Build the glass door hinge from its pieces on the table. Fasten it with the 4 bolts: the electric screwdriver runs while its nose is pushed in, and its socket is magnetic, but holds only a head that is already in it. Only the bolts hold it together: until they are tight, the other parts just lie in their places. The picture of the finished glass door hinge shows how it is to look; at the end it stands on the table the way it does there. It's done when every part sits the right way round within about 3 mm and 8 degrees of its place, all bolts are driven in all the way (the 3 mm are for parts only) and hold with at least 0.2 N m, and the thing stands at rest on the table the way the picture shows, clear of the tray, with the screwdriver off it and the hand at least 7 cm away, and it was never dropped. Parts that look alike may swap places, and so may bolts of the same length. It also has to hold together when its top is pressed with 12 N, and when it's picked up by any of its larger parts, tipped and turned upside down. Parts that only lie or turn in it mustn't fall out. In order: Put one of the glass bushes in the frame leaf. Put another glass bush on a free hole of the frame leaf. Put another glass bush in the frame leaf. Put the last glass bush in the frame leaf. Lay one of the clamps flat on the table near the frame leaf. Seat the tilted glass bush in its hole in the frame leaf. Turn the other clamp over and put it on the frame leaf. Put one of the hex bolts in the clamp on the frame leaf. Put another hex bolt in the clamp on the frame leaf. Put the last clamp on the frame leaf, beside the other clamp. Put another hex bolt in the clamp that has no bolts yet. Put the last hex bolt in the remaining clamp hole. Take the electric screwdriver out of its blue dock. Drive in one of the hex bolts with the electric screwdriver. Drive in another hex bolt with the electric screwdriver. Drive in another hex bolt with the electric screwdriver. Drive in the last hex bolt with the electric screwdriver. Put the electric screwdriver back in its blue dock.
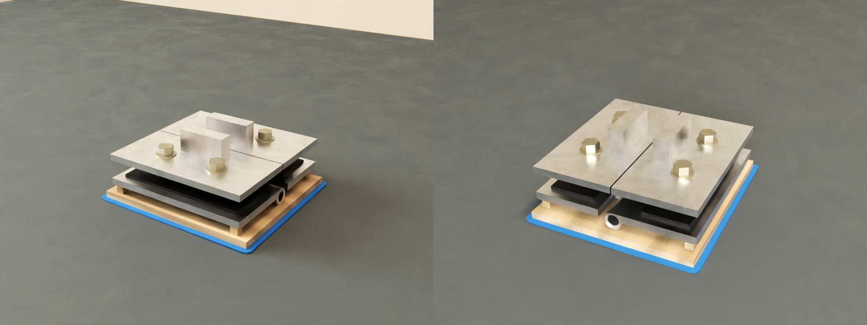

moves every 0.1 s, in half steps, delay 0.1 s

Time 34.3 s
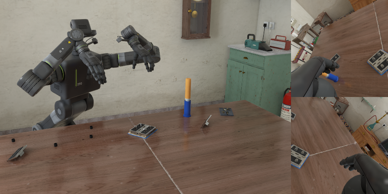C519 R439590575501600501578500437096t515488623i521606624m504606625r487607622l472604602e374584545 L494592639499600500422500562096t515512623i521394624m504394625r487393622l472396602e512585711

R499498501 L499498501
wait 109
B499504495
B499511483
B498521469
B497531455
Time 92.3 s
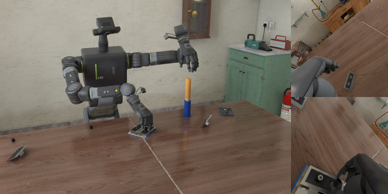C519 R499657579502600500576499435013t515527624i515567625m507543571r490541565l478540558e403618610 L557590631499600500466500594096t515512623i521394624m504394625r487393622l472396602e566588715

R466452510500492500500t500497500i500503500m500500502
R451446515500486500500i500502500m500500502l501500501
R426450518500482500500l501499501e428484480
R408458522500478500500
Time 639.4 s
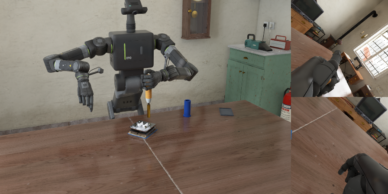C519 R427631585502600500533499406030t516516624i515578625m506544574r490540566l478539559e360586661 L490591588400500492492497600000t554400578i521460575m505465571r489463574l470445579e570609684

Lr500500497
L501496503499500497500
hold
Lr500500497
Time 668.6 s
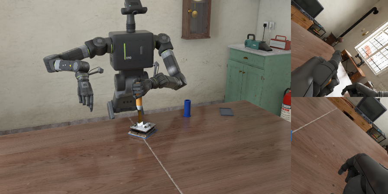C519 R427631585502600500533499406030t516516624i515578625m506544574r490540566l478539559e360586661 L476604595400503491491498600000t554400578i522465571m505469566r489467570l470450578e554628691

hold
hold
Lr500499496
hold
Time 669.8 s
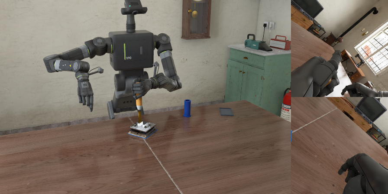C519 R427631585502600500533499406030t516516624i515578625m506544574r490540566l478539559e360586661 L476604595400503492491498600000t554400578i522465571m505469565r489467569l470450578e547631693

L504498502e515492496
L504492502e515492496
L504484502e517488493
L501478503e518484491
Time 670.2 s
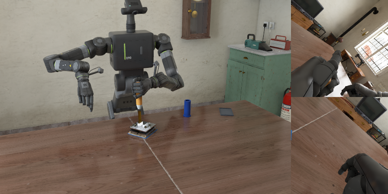C519 R427631585502600500533499406030t516516624i515578625m506544574r490540566l478539559e360586661 L476603595400502492492497600000t554400578i522465571m505469565r489467569l470450578e551629692

L503468504r500499496e520480488
L501468503i500498494
L496476496
L489482486
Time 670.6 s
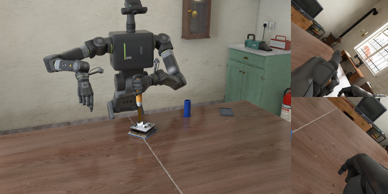C519 R427631585502600500533499406030t516516624i515578625m506544574r490540566l478539559e360586661 L476598595400501492492497600000t554400578i522465571m505469565r489468569l470450578e553627690

L486490475r500499496
L486496470
L485500472
L488502476
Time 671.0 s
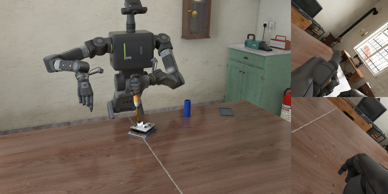C519 R427631585502600500533499406030t516516624i515578625m506544574r490540566l478539559e360586661 L472598589400501492492497600000t554400578i521465571m505469565r489468569l470450577e549623685

L490502484
L495500493
hold
hold
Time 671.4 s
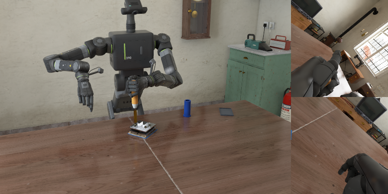C519 R427631585502600500533499406030t516516624i515578625m506544574r490540566l478539559e360586661 L471598586400501492492497600000t554400578i521465571m505469565r489468569l470450577e546622683

hold
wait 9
L502498501
L500500500
L500502500
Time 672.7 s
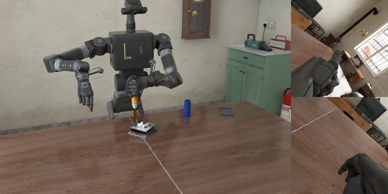C519 R427631585502600500533499406030t516516624i515578625m506544574r490540566l478539559e360586661 L471599586400502492492497600000t554400578i521465571m505469565r489468569l470450577e546622683

L501504503
L503506504
L501506503499500497500
L502504501
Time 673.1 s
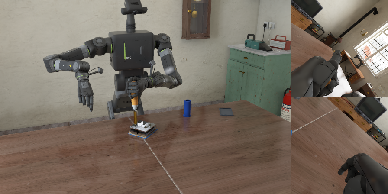C519 R427631585502600500533499406030t516516624i515578625m506544574r490540566l478539559e360586661 L471600586400502492492498600000t554400578i521465571m505469565r489468569l470450577e546623684

L501504503
L501506503e503498499
L501508503
L501510503
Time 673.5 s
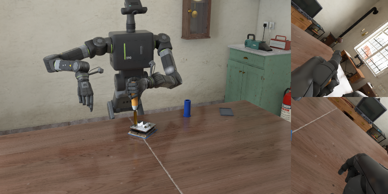C519 R427631585502600500533499406030t516516624i515578625m506544574r490540566l478539559e360586661 L470601586400502492492498600000t554400578i521465571m505469565r489468569l470450577e546623684

L501510503
L501510503
hold
hold
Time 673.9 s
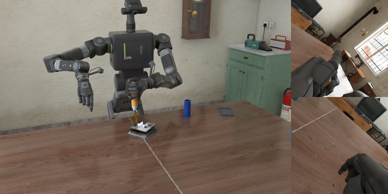C519 R427631585502600500533499406030t516516624i515578625m506544574r490540566l478539559e360586661 L470601586400503492492498600000t554400578i522465571m505469565r489468569l470450578e546623684

hold
hold
L503502504m500497494
L503504504
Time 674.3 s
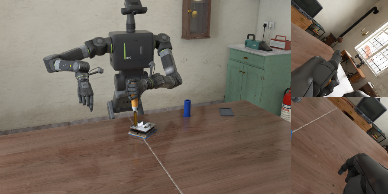C519 R427631585502600500533499406030t516516624i515578625m506544574r490540566l478539559e360586661 L470602586400503492491498600000t554400578i522465571m505470565r489468569l470450578e546623684

L503506504
L503508504
L501508503
L501508503r499499496
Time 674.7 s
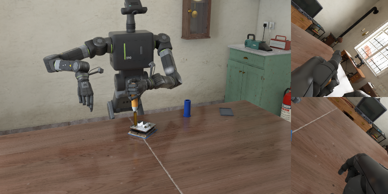C519 R427631585502600500533499406030t516516624i515578625m506544574r490540566l478539559e360586661 L470603586400503492491498600000t554400578i522465570m505470565r489468569l470450578e546623684

hold
L503508504
L504510502
hold
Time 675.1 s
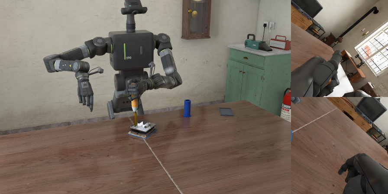C519 R427631585502600500533499406030t516516624i515578625m506544574r490540566l478539559e360586661 L470603586400503491491498600000t554400578i522465570m505470565r489468568l470450578e546623684

Lr500499495
L503508504
hold
L503510504
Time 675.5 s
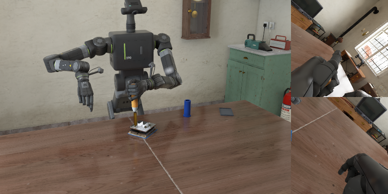C519 R427631585502600500533499406030t516516624i515578625m506544574r490540566l478539559e360586661 L470603586400503491491498600000t554400578i522465570m505470564r489468568l470450577e545623684

hold
hold
hold
L502510501
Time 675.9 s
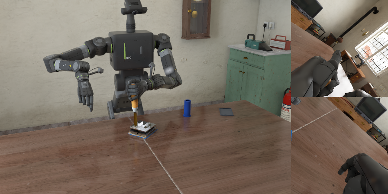C519 R427631585502600500533499406030t516516624i515578625m506544574r490540566l478539559e360586661 L470604586400503491491498600000t554400578i522465570m505470564r489468568l470450577e545624684

hold
hold
hold
L503508504
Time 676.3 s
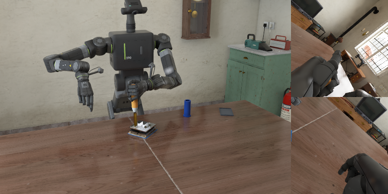C519 R427631585502600500533499406030t516516624i515578625m506544574r490540566l478539559e360586661 L470604586400503491491498600000t554400578i522465570m505470564r489469568l470450577e545624684

L503510504
hold
hold
hold
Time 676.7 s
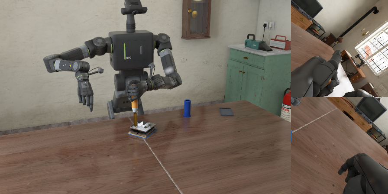C519 R427631585502600500533499406030t516516624i515578625m506544574r490540566l478539559e360586661 L470604586400503491491498600000t554400578i522465570m505470564r489469568l470450577e545624684

L504510502
hold
hold
hold
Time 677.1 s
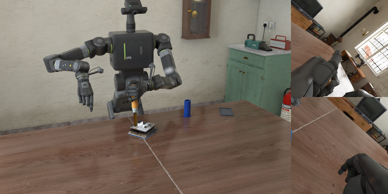C519 R427631585502600500533499406030t516516624i515578625m506544574r490540566l478539559e360586661 L470604586400503491491498600000t554400578i522465570m505470564r489469568l470450577e545624684

hold
hold
hold
hold
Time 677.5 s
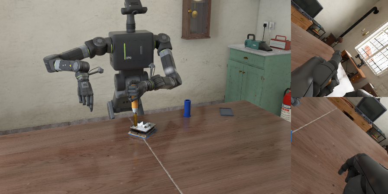C519 R427631585502600500533499406030t516516624i515578625m506544574r490540566l478539559e360586661 L470604586400503491491498600000t554400578i522465570m505470564r489469567l470450578e545624685

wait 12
L502504501
L501498503
L501492503
L502486501
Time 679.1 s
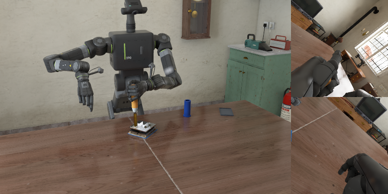C519 R427631585502600500533499406030t516516624i515578625m506544574r490540566l478539559e360586661 L470604586400503491491498600000t554400578i522465570m505470564r489469567l470450578e545624684

L502480501
L501468503
L503462504
L509472500
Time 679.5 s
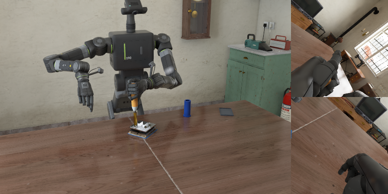C519 R427631585502600500533499406030t516516624i515578625m506544574r490540566l478539559e360586661 L470600586400502492492498600000t554400578i521465571m505470564r489469567l470450577e546622683

L517480493
L527488487
L533494483
L537498480
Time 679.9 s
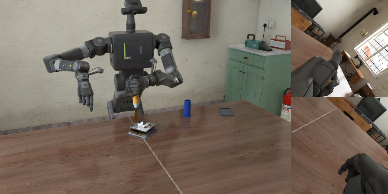C519 R427631585502600500533499406030t516516624i515578625m506544574r490540566l478539559e360586661 L473597584400502492492497600000t554400578i521465571m505470564r489469567l470450577e547621682

L538502479
L534502481
L528500485
L521498490
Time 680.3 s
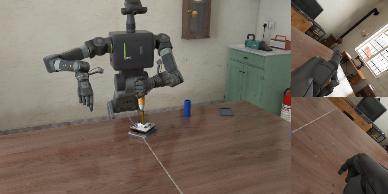C519 R427631585502600500533499406030t516516624i515578625m506544574r490540566l478539559e360586661 L481598579400502492492498600000t554400578i521465571m505470564r489469567l470450577e547618680

L516498495
hold
hold
hold
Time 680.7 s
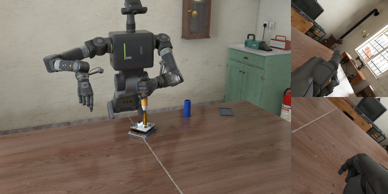C519 R427631585502600500533499406030t516516624i515578625m506544574r490540566l478539559e360586661 L484598578400502492492498600000t554400578i521465571m505470564r489469567l470450577e548618680

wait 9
L503498504
hold
L503500504
L503502504
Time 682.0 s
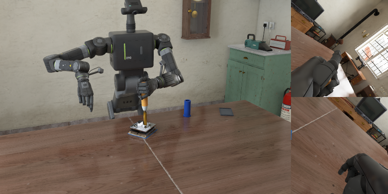C519 R427631585502600500533499406030t516516624i515578625m506544574r490540566l478539559e360586661 L484598578400502492492498600000t554400578i521465571m505470564r489469567l470450577e548618680

L503506504
L503506504498500499500
L503506504
L502506505
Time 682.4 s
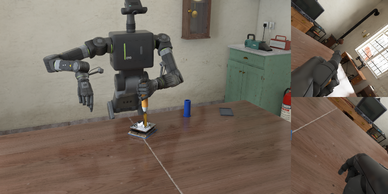C519 R427631585502600500533499406030t516516624i515578625m506544574r490540566l478539559e360586661 L484600578400502492492498600000t554400578i521465571m505470564r489469567l470450577e547619681

L500506504
L501510503
L502512501
L504510502
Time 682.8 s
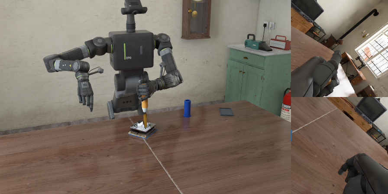C519 R427631585502600500533499406030t516516624i515578625m506544574r490540566l478539559e360586661 L484601578400502492492499600000t554400578i521465570m505470564r489469567l470450577e547619681

L504510502502500501500
hold
L504508502
hold
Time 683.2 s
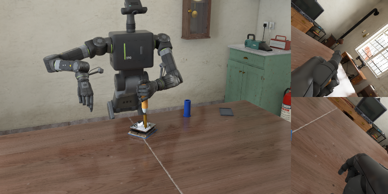C519 R427631585502600500533499406030t516516624i515578625m506544574r490540566l478539559e360586661 L484602578400502492492498600000t554400578i521465570m505470564r489469567l470450577e547619681

hold
hold
L504504502
L504506502
L503508504
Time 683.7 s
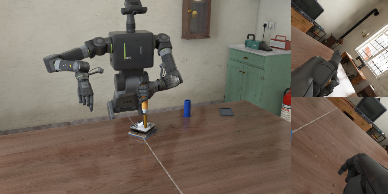C519 R427631585502600500533499406030t516516624i515578625m506544574r490540566l478539559e360586661 L484602578400502492492498600000t554400578i521465570m505470564r489469567l470450577e546619681

L503508504
hold
L504508502
L502508501
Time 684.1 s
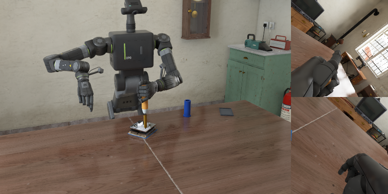C519 R427631585502600500533499406030t516516624i515578625m506544574r490540566l478539559e360586661 L484603578400502492492498600000t554400578i521465570m505470564r489469567l470450577e546620681

hold
L504508502
hold
L504508502
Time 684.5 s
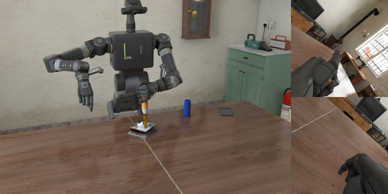C519 R427631585502600500533499406030t516516624i515578625m506544574r490540566l478539559e360586661 L484603578400503492492498600000t554400578i521465570m505470564r489469567l470450577e546620681

hold
L503508504
L503508504
hold
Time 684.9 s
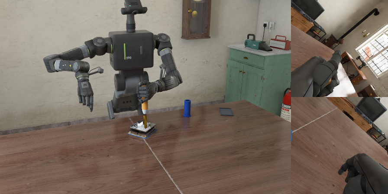C519 R427631585502600500533499406030t516516624i515578625m506544574r490540566l478539559e360586661 L484603578400503492492498600000t554400578i521465570m505470564r489469567l470450577e546620681

L504508502
hold
L504508502
hold
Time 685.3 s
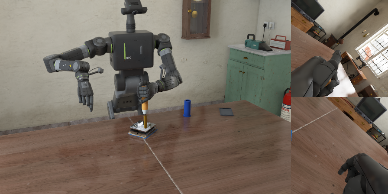C519 R427631585502600500533499406030t516516624i515578625m506544574r490540566l478539559e360586661 L484604578400503492492498600000t554400578i521465570m505470564r489469567l470450577e546620681

L502508501
hold
L503508504
L503508504
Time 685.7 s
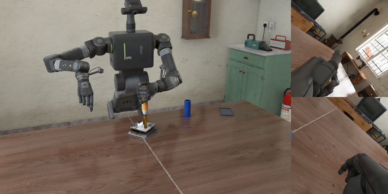C519 R427631585502600500533499406030t516516624i515578625m506544574r490540566l478539559e360586661 L484604578400503492491498600000t554400578i521465570m505470564r489469567l470450577e546620681

hold
L504508502
L504508502
hold
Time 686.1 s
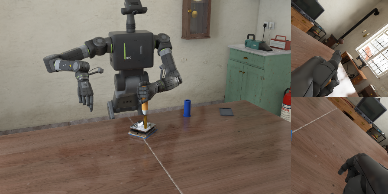C519 R427631585502600500533499406030t516516624i515578625m506544574r490540566l478539559e360586661 L484604578400503492491498600000t554400578i521465570m505470564r489469567l470450577e546620681

hold
L502508501
hold
L501510503r500499495
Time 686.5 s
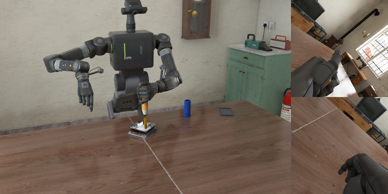C519 R427631585502600500533499406030t516516624i515578625m506544574r490540566l478539559e360586661 L484604578400502491491498600000t555400578i521465571m505470564r489469567l470450578e546620681

Ll501501499
hold
Lt503501501
Lt506502502e428524509
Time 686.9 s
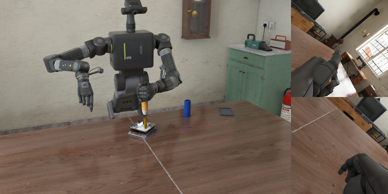C519 R427631585502600500533499406030t516516624i515578625m506544574r490540566l478539559e360586661 L484605578400503491491498600000t555401578i522465570m505470564r489469567l471451578e546620681

Lt508503502l500501498
L501512503t507503501
hold
hold
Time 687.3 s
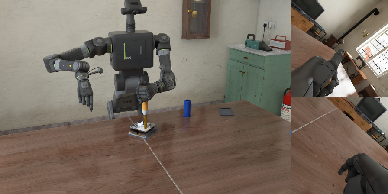C519 R427631585503600500533499406030t516516624i515578625m506544574r490540566l478539559e360586661 L484605578400503492491498600000t564404580i522465570m505470564r489469567l471451577e537623682

hold
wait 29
Lm500497494
L504506502
L502504501e506500501
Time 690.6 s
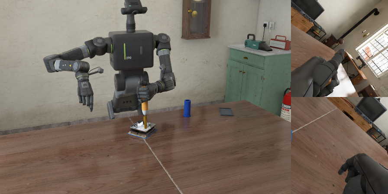C519 R427631585502600500533499406030t516516624i515578625m506544574r490540566l478539559e360586661 L484604578400503492492498600000t564404580i522466570m505470564r489469567l471451577e537623682

L504498502
L504492502e514494498
L504486502e517492497
L504480502i500498494e518490496
